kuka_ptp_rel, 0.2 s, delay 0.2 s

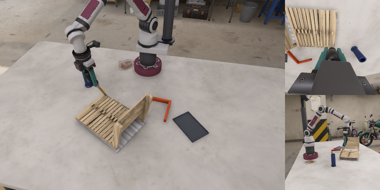R joints 26 31 90 -22 76 -20, 370 -184 170, -10 4 -99, -46 -89 1, 31. Camera 993 191 765, -69 -16 -70, -22 98 -1

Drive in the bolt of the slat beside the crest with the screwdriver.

PTP_REL {A1 -0.03, A2 -1.55, A3 0.87, A4 0.44, A5 -0.30, A6 -0.07}
GRIP(0.0)
